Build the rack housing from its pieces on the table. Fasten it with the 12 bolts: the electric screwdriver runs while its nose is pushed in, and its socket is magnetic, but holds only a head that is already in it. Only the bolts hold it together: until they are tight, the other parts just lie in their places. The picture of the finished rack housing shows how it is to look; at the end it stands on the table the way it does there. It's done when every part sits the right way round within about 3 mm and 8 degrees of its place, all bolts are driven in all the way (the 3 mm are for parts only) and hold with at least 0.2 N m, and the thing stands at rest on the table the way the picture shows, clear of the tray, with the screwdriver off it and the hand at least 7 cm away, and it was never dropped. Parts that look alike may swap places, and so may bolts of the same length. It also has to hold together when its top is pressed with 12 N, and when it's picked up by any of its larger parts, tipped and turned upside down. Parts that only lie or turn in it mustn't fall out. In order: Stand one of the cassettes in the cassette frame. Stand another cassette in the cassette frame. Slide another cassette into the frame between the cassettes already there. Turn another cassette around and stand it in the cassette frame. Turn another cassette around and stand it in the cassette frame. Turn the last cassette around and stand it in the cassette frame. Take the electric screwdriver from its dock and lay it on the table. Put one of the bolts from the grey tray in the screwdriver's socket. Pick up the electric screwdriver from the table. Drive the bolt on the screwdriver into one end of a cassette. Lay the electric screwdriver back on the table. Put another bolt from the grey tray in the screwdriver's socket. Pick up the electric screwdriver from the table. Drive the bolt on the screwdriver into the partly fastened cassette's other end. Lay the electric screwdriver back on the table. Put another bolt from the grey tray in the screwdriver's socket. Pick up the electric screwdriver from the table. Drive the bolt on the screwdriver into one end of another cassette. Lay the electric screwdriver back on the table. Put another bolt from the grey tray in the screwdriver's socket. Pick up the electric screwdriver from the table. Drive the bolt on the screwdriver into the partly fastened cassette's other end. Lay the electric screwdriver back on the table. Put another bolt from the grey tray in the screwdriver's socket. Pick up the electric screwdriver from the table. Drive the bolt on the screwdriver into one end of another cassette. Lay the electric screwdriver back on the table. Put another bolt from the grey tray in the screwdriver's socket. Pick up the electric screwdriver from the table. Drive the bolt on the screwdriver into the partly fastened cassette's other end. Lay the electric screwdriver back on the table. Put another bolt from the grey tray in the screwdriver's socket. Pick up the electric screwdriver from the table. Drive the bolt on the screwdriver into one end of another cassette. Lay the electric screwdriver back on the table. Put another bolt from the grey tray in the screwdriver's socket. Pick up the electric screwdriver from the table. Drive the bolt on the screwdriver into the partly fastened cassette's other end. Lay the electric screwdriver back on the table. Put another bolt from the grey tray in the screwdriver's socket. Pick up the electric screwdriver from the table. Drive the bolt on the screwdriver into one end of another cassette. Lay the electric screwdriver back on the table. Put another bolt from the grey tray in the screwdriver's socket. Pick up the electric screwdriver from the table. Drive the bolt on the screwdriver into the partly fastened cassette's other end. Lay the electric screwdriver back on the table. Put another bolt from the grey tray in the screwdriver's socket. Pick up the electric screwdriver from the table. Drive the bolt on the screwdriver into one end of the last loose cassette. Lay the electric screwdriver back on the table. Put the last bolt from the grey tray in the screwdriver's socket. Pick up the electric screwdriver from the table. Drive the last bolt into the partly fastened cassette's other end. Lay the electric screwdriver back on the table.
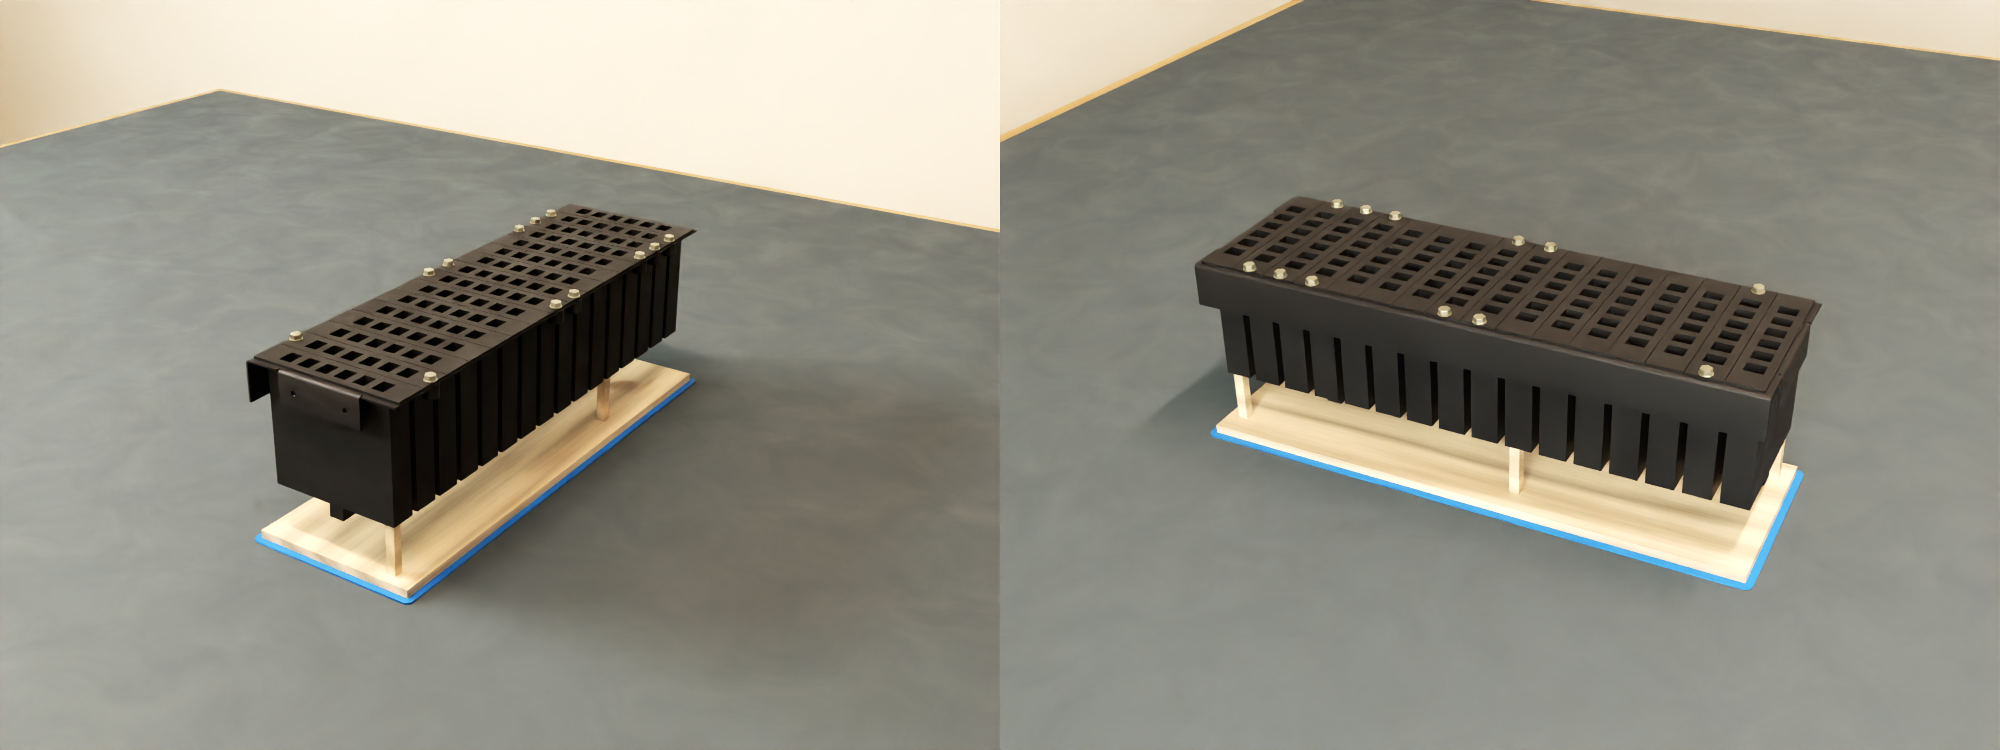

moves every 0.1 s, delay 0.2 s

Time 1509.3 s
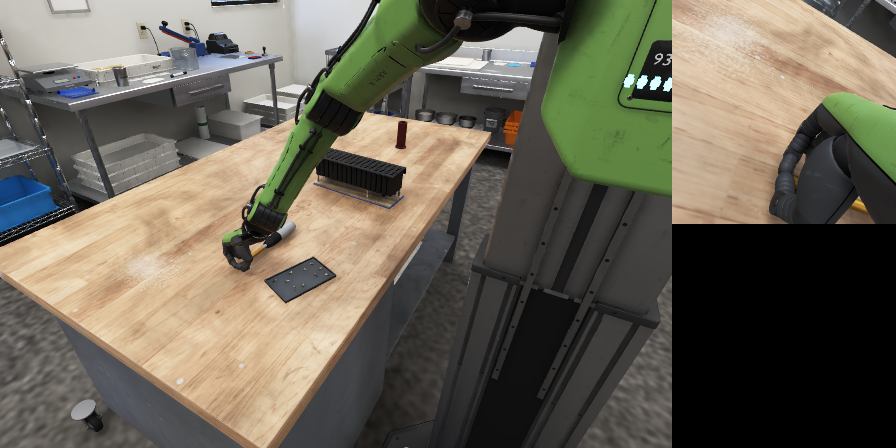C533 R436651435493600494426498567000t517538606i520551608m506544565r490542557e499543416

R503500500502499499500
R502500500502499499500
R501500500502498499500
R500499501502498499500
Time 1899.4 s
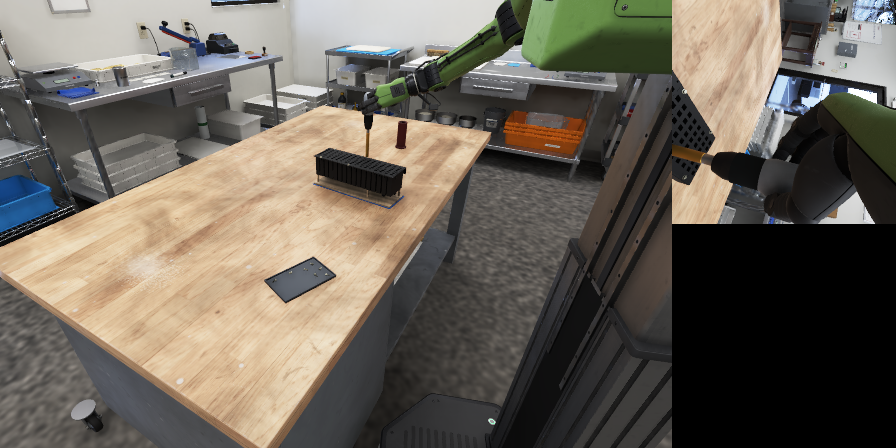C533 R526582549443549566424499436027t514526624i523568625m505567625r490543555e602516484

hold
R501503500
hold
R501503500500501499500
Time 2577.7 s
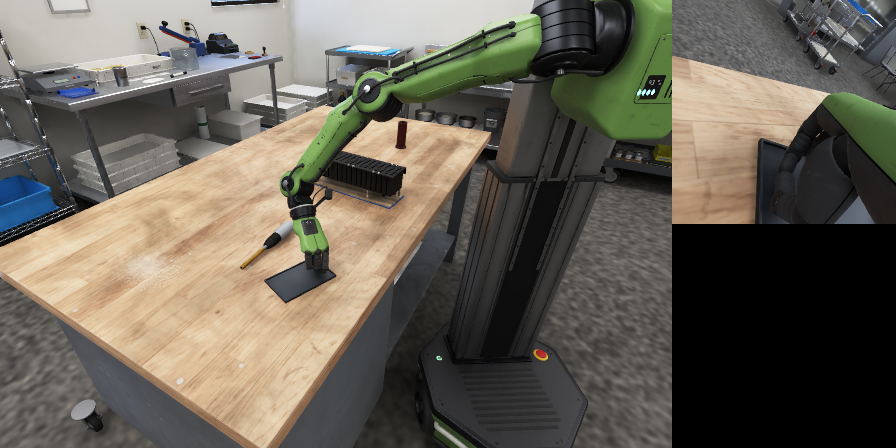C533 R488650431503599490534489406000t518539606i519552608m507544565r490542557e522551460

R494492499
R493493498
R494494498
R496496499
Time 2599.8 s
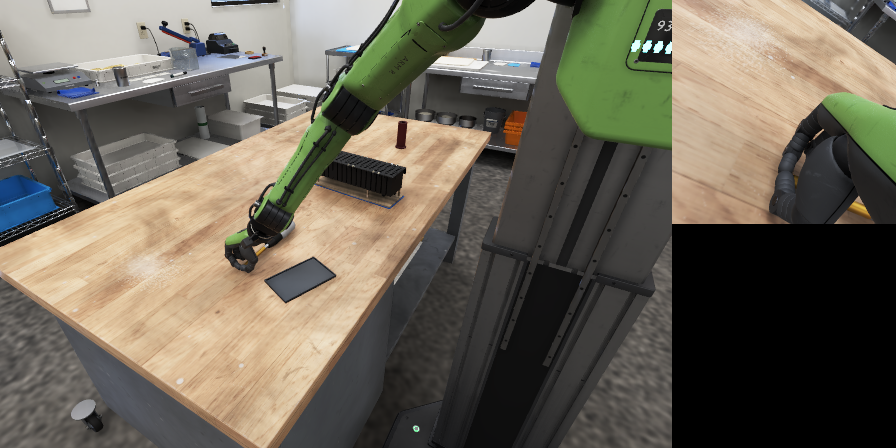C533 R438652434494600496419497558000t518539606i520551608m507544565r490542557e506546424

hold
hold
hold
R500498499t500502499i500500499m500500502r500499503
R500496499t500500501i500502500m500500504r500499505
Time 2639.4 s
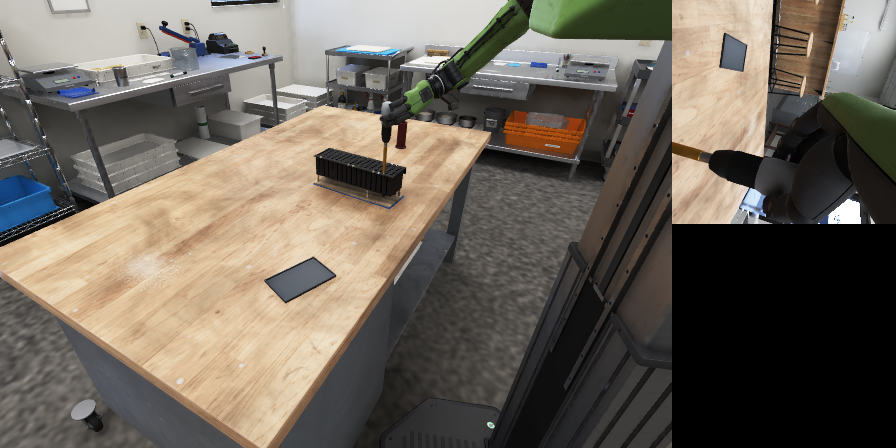C533 R536580515419549531465501406027t515525624i524568625m506566625r489543556e608502481

hold
hold
hold
Rt500518495
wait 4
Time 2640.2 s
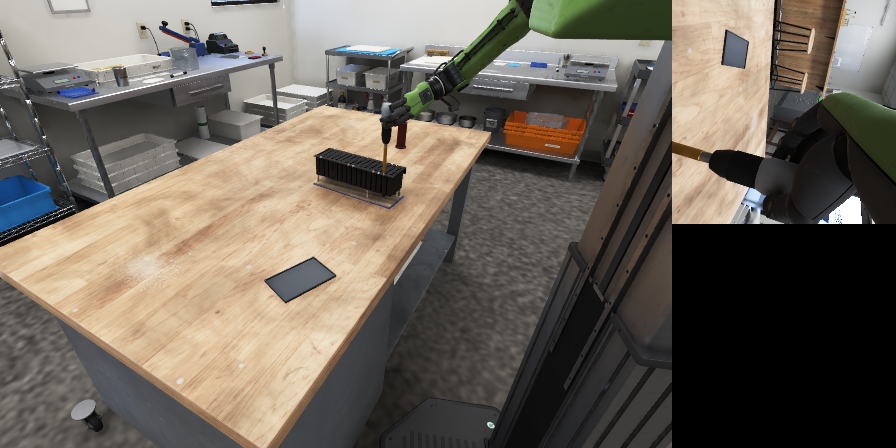C533 R536581515419549533463502407027t515525624i524568625m506566625r489543556e608503480

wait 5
R501500500t501521494i499488496m500491496
R502501501500501501500t502531489i498483494m500486494
R503501501499502503500t502533488i498482494m499485494
R503501500t502534488i497482494m499485494
R501501500500501501500i497482494
R500501500500501500500t503534487
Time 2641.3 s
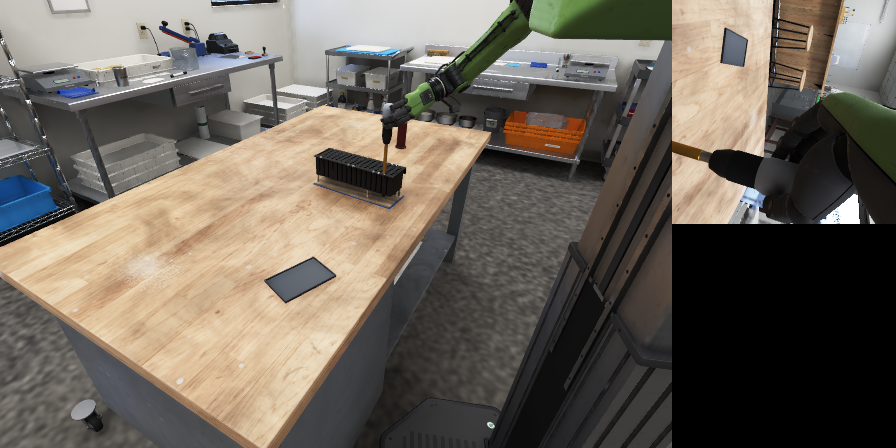C533 R537581516419548533462500407026t515525624i525567625m506565625r489543556e608505479

R499502500
R500502499500501500500
R500503500500502500500
R501503500
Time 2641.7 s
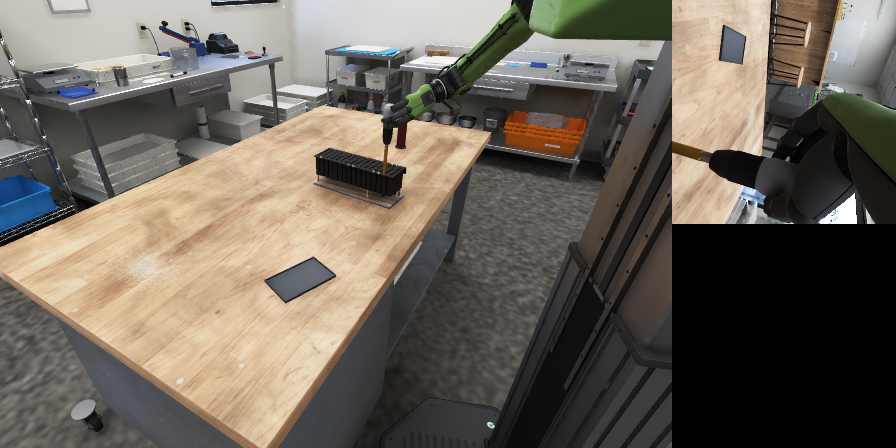C533 R537582516419548534461499408026t514525624i524567625m506565625r489543556e608506479

R501503500t505534487
hold
R501502500501502499500
R500502500
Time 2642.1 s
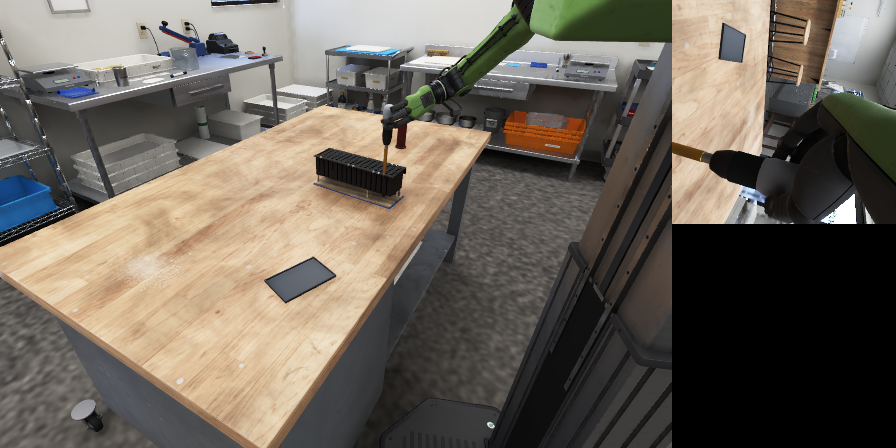C533 R537583516419547535460499408026t514525624i524567625m506565625r489543556e608506478

R500502500
R501503501
R501503501
R501504501
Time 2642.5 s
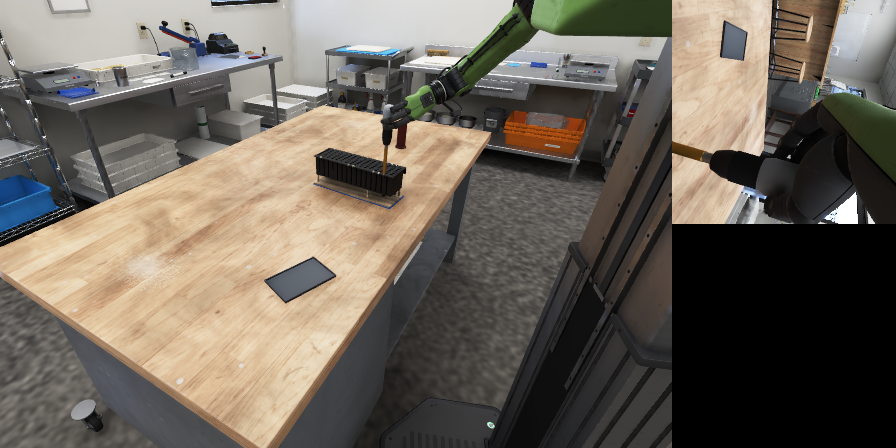C533 R537583515420547537458500409026t514525624i524567625m506565625r489543556e609506478

hold
R501503501500501500500
R501503500t506534487
hold
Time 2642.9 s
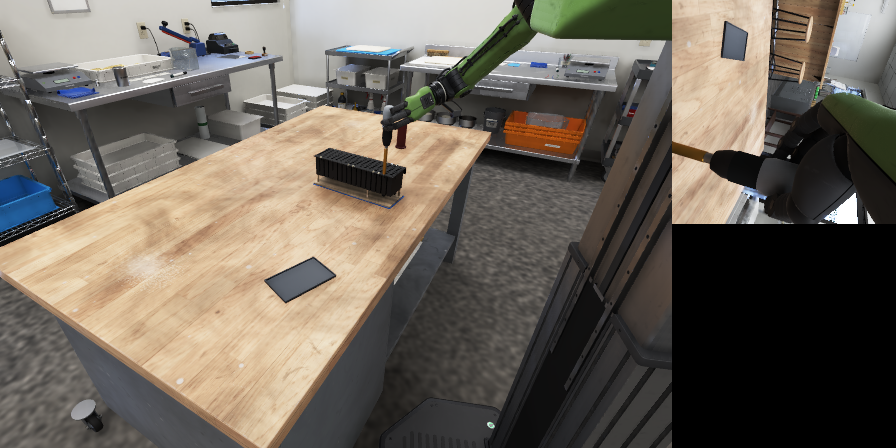C533 R537583515420547536459500409026t514525624i524567625m506565625r489543556e609507478

R500503501500501499500
hold
hold
R502503501
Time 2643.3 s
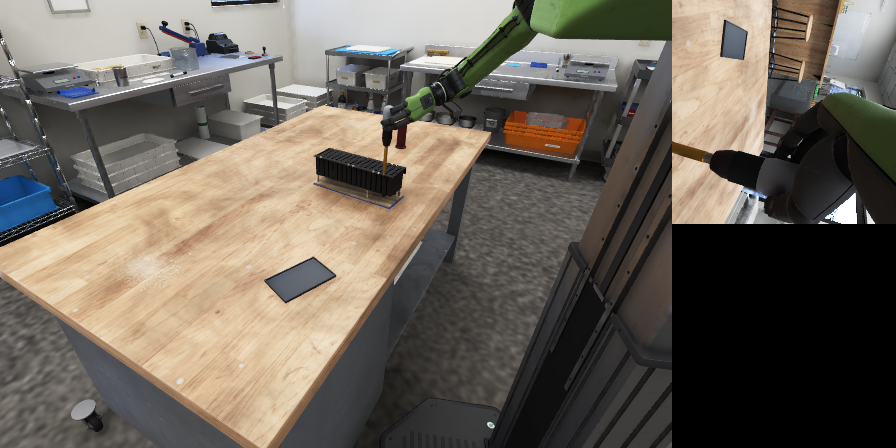C533 R537584515420547537458500409026t514525624i524567625m506565625r489543556e609507478

hold
hold
R501503501500501500500
R500504501
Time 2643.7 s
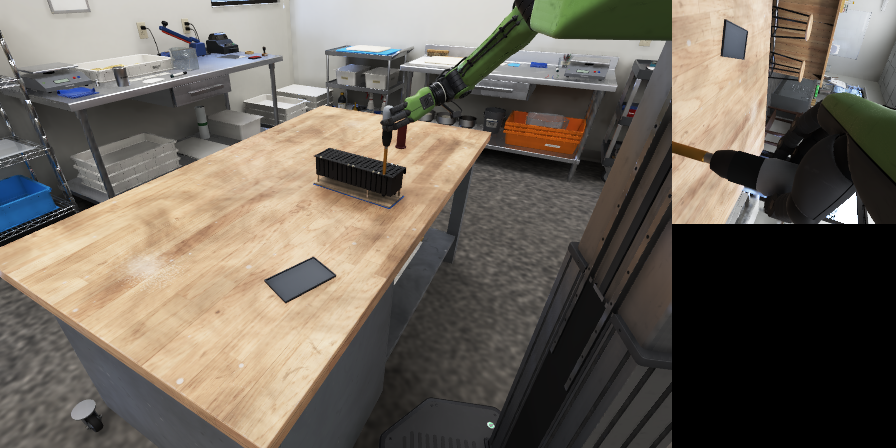C533 R537584516420547537458500409026t514525624i524567625m506565625r489543556e609507478

R500504500500501499500t507534487
R501504500500501499500i498481494
hold
R502504501
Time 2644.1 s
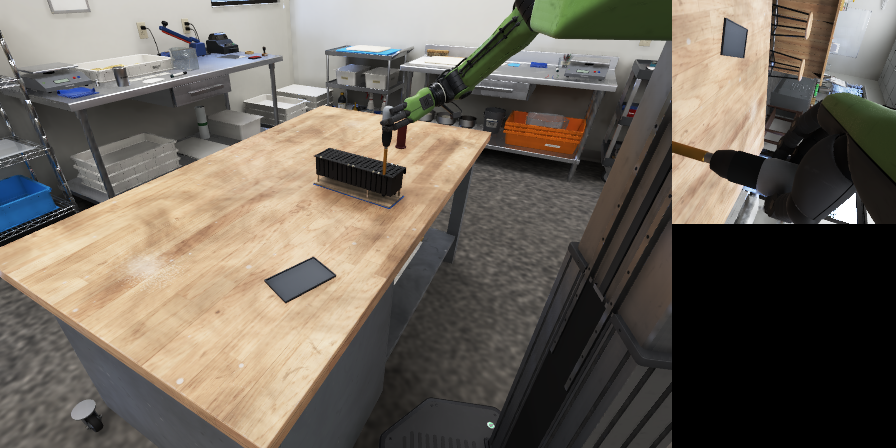C533 R537584515420547538457499410026t514525624i524567625m506565625r489543556e609507477

R502505501
hold
R501505501500501499500
hold
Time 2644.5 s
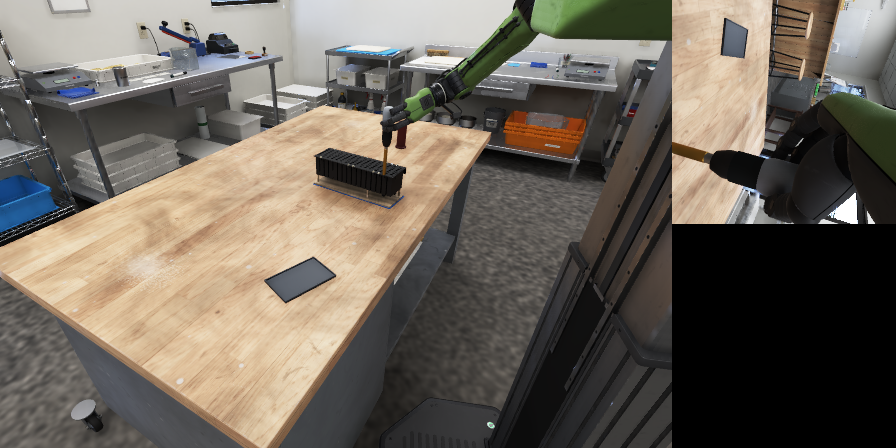C533 R537584515420547538457500410026t514525624i524567625m506565625r489543556e609508477

hold
R502504501500501499500t508535486
hold
Rt509535487
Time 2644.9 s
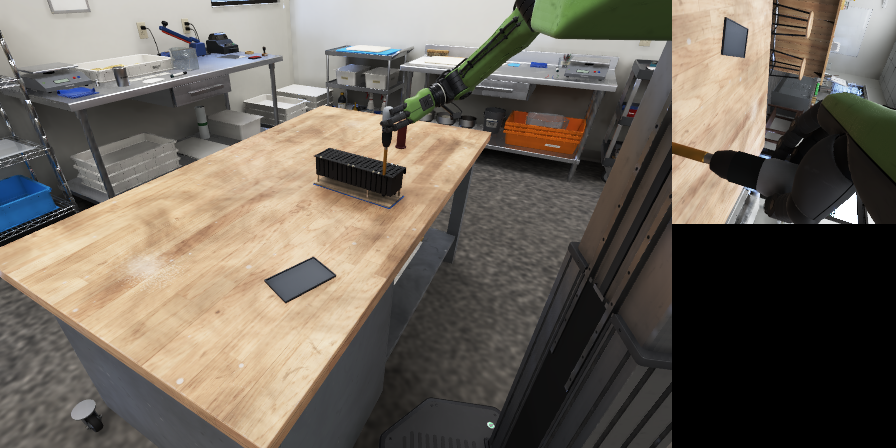C533 R537584515420547538457500410026t514525624i524567625m506565625r489543556e609508477

Rt510536486i497484495m500487495
Rt509536486i497483495
hold
Ri497482494
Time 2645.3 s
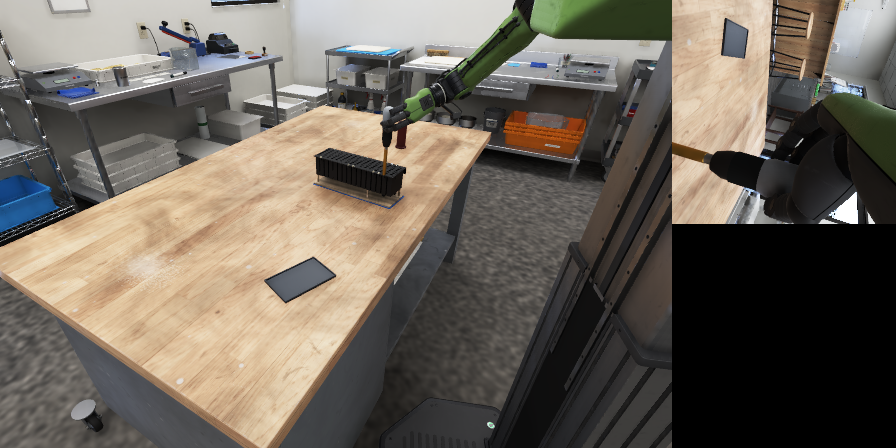C533 R537584515420547538457500410026t514524625i524566624m506564625r489543556e609508477

hold
Rt509536486
hold
R502502501
